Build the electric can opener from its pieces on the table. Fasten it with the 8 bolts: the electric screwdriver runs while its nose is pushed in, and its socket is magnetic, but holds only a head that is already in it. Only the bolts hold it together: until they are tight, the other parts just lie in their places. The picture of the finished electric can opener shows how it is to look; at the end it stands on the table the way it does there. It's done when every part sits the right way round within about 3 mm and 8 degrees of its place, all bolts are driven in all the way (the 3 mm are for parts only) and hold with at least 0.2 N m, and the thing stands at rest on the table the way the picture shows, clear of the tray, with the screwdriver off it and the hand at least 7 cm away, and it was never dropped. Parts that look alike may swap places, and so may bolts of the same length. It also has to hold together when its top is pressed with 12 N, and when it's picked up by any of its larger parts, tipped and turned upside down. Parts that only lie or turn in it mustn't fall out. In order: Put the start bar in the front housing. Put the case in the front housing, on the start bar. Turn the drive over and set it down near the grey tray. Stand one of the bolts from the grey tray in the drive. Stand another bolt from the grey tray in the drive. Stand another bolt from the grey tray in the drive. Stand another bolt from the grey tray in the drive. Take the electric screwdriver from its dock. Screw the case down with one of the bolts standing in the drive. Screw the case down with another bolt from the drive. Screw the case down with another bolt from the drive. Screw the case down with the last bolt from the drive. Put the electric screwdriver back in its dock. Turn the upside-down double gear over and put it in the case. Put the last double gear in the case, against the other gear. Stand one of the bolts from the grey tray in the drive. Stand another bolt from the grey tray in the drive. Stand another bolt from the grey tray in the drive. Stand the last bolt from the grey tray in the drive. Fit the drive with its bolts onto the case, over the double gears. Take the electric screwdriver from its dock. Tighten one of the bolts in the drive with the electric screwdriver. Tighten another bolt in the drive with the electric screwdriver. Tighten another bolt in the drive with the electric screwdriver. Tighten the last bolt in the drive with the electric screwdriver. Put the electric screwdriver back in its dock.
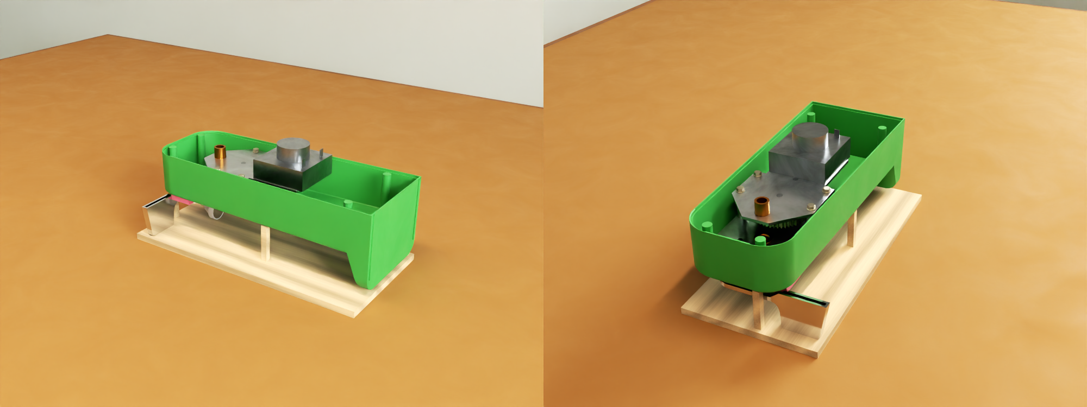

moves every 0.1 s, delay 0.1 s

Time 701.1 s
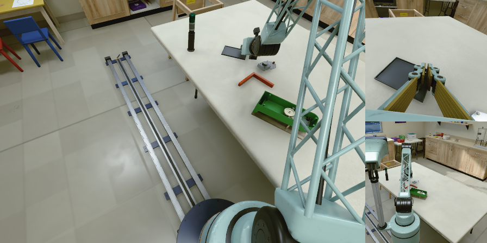C557 R597656490506557582600500493006e581501370 E502557

R506468496490497493500
R509468494484495490500
R511474492480494489500
R512481489477493489500
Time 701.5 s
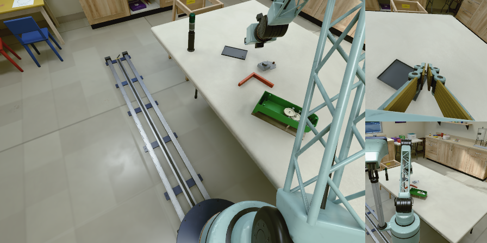C557 R601644487508570571599487501006e579489360 E502557

R514485488476494489500
R515490487475493490500
R516493487475493492500
R517497486474493494500
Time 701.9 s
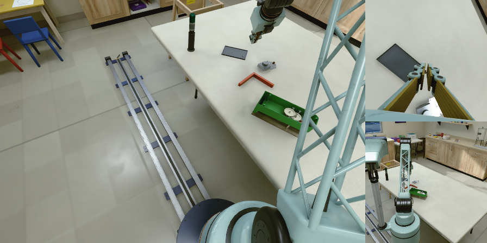C557 R606639482513588546596477518006e577486358 E502557

R516501485474493494500
R516504485473493495500
R516507485473493497500
R516511486472493498500
